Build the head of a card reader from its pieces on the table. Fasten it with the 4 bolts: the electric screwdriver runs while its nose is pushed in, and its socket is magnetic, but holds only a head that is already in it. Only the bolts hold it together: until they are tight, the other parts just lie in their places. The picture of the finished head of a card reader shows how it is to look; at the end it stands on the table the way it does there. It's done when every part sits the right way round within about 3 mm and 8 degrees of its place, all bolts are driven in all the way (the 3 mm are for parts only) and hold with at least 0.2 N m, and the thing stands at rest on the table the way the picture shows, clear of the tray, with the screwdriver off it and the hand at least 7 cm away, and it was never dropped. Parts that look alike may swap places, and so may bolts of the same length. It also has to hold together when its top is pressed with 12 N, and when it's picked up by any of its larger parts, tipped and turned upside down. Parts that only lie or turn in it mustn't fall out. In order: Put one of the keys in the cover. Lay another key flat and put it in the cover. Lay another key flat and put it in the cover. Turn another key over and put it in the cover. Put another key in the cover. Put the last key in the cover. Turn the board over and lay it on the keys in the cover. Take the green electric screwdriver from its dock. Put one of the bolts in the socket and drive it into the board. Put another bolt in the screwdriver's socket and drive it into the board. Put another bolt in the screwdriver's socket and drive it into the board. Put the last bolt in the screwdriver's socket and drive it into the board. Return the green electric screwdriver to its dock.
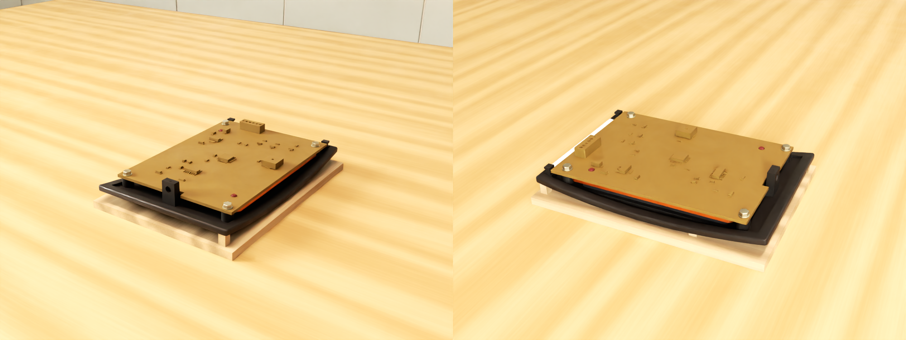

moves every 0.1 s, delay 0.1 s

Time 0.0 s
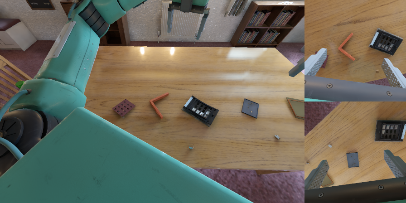C553 R603548304500600500412500548110e648533234 L527551374500600500588500453110e443534364 E528554

R499499499 L499499499
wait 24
B500499501
B499494508
B499483521
B498470537
B498459551
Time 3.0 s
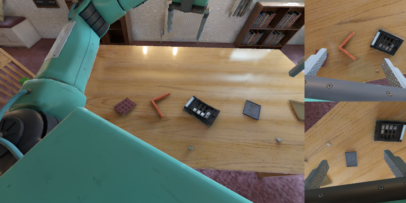C553 R603547304500600500412500548110e649533233 L527551374500600500588500453110e444534363 E529554

B498451562
B498445569
B498442574
B498444572
B498446569
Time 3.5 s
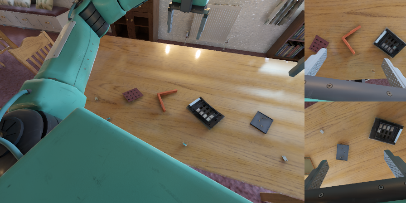C553 R603548304500600500412500548110e648533234 L527551374500600500588500453110e443534364 E528554

B498451562
B498461550
B498471536
B498483521
hold
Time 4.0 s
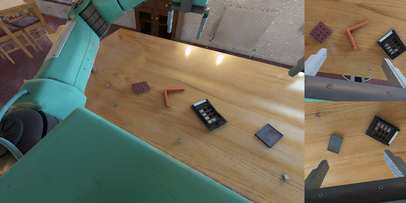C553 R603548304500600500412500548110e647533235 L527551374500600500588500453110e442534364 E528554

hold
hold
hold
hold
hold
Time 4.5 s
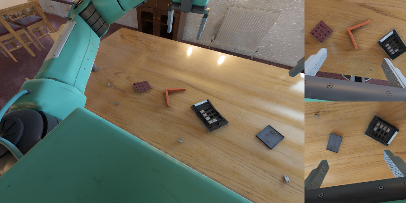C553 R603548304500600500412500548110e648533234 L527551374500600500588500453110e443534364 E528554

hold
hold
hold
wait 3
E488500
E462500
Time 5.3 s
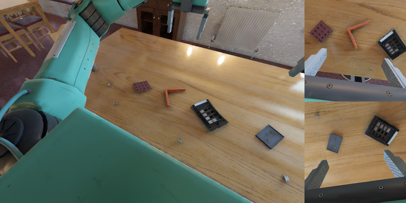C553 R602548305500600500412500547110e648533235 L526551374500600500588500453110e442534363 E528554

E429500
E404500
E396500
E411501
E442501
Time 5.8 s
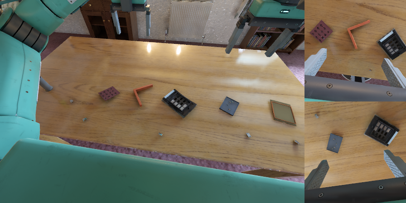C553 R561548343500600500400500505110e632533299 L463551373500600500600500495110e391534327 E503554

hold
hold
hold
hold
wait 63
R499497499
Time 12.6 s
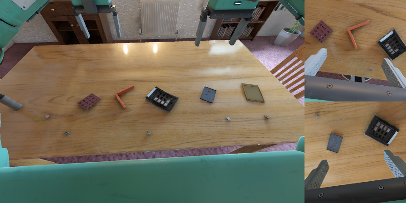C553 R549548349500600500400500494110e625533313 L449551369500600500600500506110e382534316 E497554

R499494499500500500496e499493500
R499489498e500486497
R501484498500501500486e500481494
R505482496500503500500e502479491
R509480494500506500476e505479487
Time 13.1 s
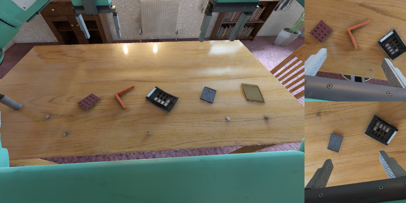C553 R550542348500600500400500496092e625525310 L448551369500600500600500506110e382534316 E497554

R514483492501508500500e509481484
R518488491501510500476e513485481
R520492488500512500500e515487478
R523495485500514500489e517490474
R526495483500517500500e519491471
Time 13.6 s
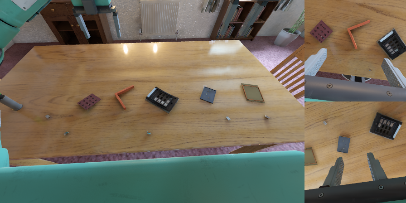C553 R560536344500600500401500516037e633517299 L448551369500600500600500506110e382534316 E497554

R530495481500520500500e520490466
R535497478500522500500
R539499476500524500500e523509465
R540503477500526500500
R539508478500527500500
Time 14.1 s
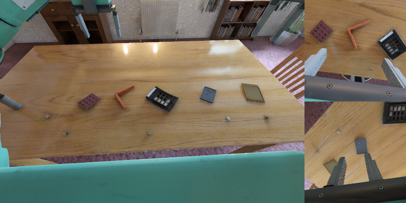C553 R579536333500600501416499555037e645519280 L448550369500600500600500506110e382533316 E497554

R532519482499527500500
R523531487499526499500
R516541491500527499500
R511548493500527500500
R508550494500527500500e509521482
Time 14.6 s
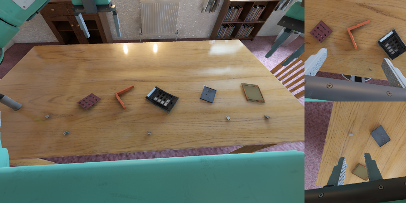C553 R591554327500600500453500588037e653533267 L448550369500600500600500506110e382533316 E497554

R507549494500527500500
R507550494500528500500
R507550494500527500500
R507551495500528500500
R508552495500528500500
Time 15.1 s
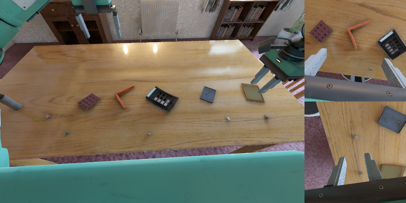C553 R595582324500600500502500600037e657544257 L448551369500600500600500506110e382534316 E497554

R508552494501527500500
R507552493501527499500
R506550494500527500500
R507546496500525500500
R507540496501521500500
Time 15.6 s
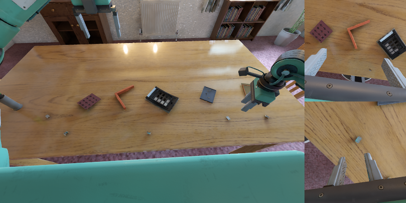C553 R600609322500600499549500587037e658550251 L448551369500600500600500506110e382534316 E497554

R504533497501517500500
R502522498500511500500
R500513498500505499500
R499505499
R498501499501500500500
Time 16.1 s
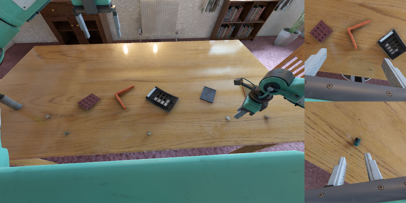C553 R601621321501600500564500577037e658551250 L448551369500600500600500506110e382534316 E497554

R499499499
hold
hold
hold
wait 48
R499500500500502500503
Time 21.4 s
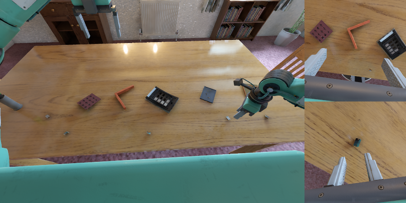C553 R601621321500600500564500577037e658551250 L448551369500600500600500506110e382534316 E497554

R498502500500505500500
R498505501500510500492
R498509502500516500500
R498513503500521500489
R497516504500524500500
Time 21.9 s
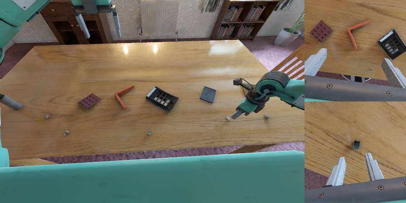C553 R600625323500600500580500560040e658551252 L448551369500600500600500506110e382534316 E497554

R498517504500523499487
R498515504500520499500e498496514
R498511502501514500500
R498506501501508500500
R499503500500504500500
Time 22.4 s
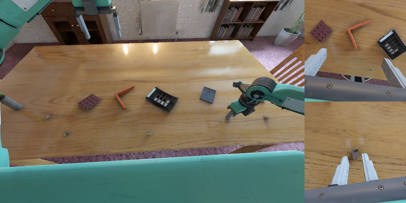C553 R600633325501600500594499533027e657551257 L448552369500600500600500506110e381534316 E497554

hold
hold
R499499499
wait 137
R500501498
R500503498500499500503
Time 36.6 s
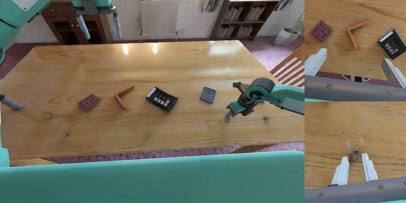C553 R600634325500600500595500532027e657551257 L448552369500600500600500506110e382534316 E497554

R500505498
R499506499501498500495
R500507499
R500507499
R500505499500499500500
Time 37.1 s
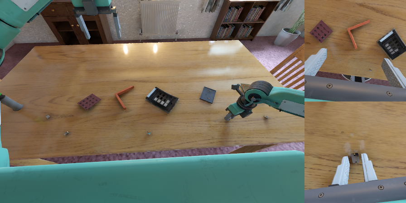C553 R600638325500600500594499534025e657551258 L448552369500600500600500506110e381534316 E497554

R499502500
hold
hold
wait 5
R499499499500500500495
hold
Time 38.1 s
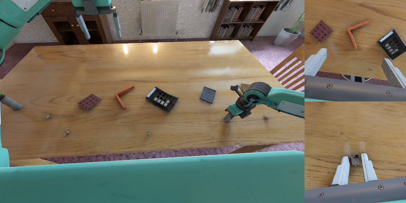C553 R600638325500600500594500535020e657551258 L448552369500600500600500506110e381534316 E497554

R499499499500500500495
hold
R500498499501500500495
hold
R499499499
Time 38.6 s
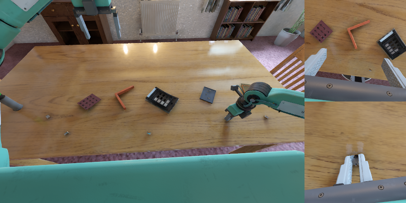C553 R600638325500600501594500535014e657551258 L448552369500600500600500506110e381534316 E497554

hold
hold
hold
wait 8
R499497499
R499494499
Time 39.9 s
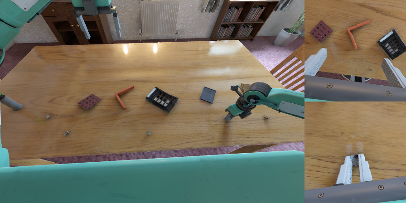C553 R600638325500600501594500535014e657551258 L448552369500600500600500506110e381534316 E497554

R498489500
R496484500500501499500
R492479501499502499500
R485476504499505500500
R476475507500507500500
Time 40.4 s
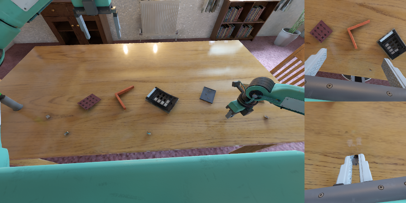C553 R597630326501600500595499531014e657550259 L448551369500600500600500506110e381534316 E497554

R466476510500510500500e492489534
R459478513500512500500 Le502502501
R455480515500513500500e483484549
R454484516500514500500
R454485518500514500500
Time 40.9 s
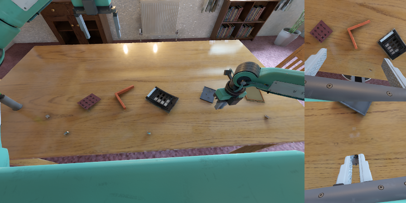C553 R576619333501600501599499510014e650544281 L448551369500600500600500506110e382534316 E497554

R453493517500514500500e471488551
R451496517500514500500
R450498518500514500500
R450500517500514501500
R450502516501514501500e460496543
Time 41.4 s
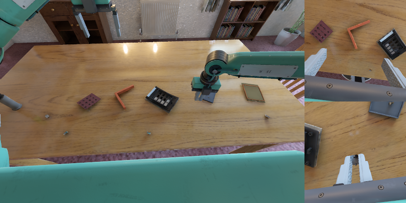C553 R553616342501600500599499487014e636538302 L448550369500600500600500506110e382533316 E497554

R451502515501514500500
R450502516500513500500
R450504517500514500500
R451505517501514501500e454503530
R451508516501514501500
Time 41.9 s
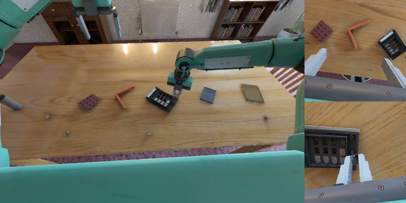C553 R524620351501600499591499460014e609539325 L449552369500600500600500506110e382534316 E497554

R454510514500513500500
R460512512500511500500
R469513509501508501500
R480513506501506501500
R490512503
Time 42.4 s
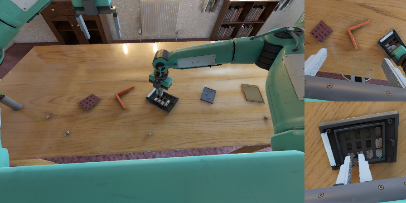C553 R505626357500600499583499444014e591544334 L449552369500600500600500506110e382534316 E497554

R497509501
R501505500
R501502499
hold
hold
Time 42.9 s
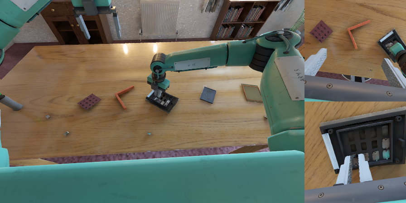C553 R504629358500600499582499443014e589546334 L449552369500600500600500506110e382534316 E497554

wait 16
R501499500
R502500502
R503503504
R504506506501501500500
R504506505
R503505503
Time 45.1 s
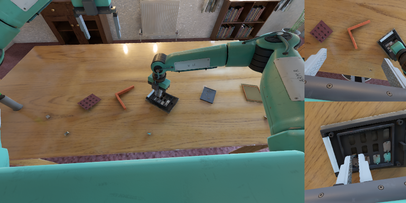C553 R505631360500600500582500443014e590547334 L449552369500600500600500506110e382534316 E497554

hold
R501501499
hold
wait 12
R500500499
R500502499500499500500
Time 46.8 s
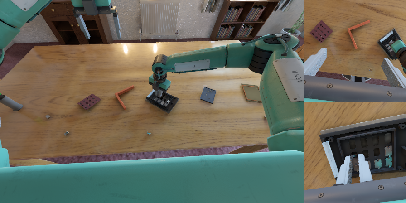C553 R506633361500600500582500442014e590548334 L449552369500600500600500506110e382534316 E497554

R499504499
R499504499
R500503500
R500502500
R500502500
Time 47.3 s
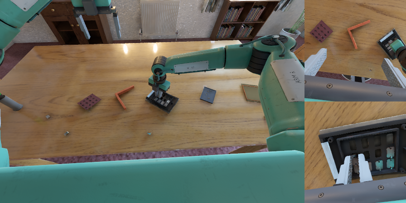C553 R506635361500600500582500443014e589549335 L449552369500600500600500506110e382534316 E497554

hold
R500499499
hold
hold
R501499499
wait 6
R500500499
hold
hold
R501500499
R501501498
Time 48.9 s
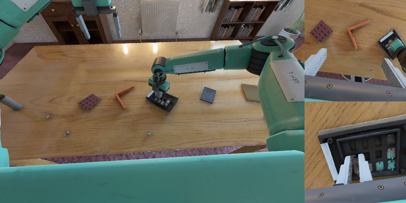C553 R506635361500600500582500443014e589549335 L449552369500600500600500506110e382534316 E497554

R501500499
R501500500499500500500
hold
R500500500
hold
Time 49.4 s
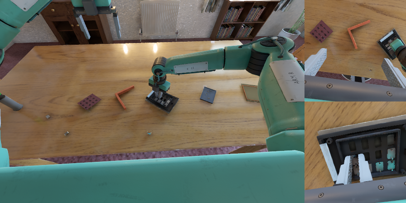C553 R506636361500600499582499443014e589550335 L449552369500600500600500506110e382534316 E497554

hold
R500500499
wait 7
Re508534496
hold
hold
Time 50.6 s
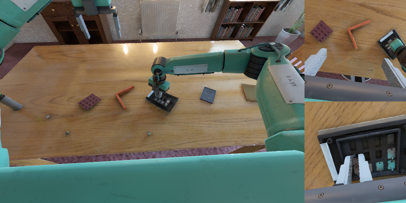C553 R506635361500600499582499443014e591557334 L448551369500600500600500506110e382534316 E497554

R501499499500500500514
R501499498500500500504
hold
hold
hold
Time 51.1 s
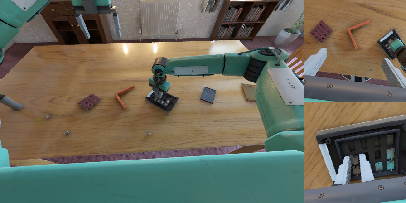C553 R506636361500600499582499443018e592557333 L449551369500600500600500506110e382534316 E497554

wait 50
R500497499
R500494500
R502489499
R504484498501499500500
R510480496501498500504
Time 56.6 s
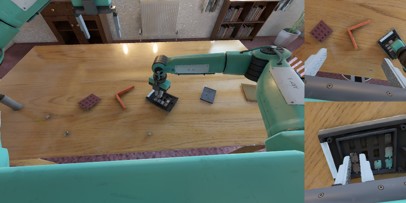C553 R506632360500600500583500444018e593555333 L449551369500600500600500506110e382534316 E497554

R519477494500497500500
R529476492500495500504
R536478490500493500500
R542480488500492500505
R546482486500492500500
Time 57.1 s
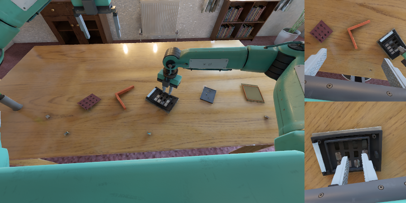C553 R522620356500600500588500452031e609549326 L449551369500600500600500506110e382534316 E497554

R547483487500492499504
R547483488499492499500e537490472
R548486489499492500500 Le501500501
R548492490500492500500
R549496489500491500500
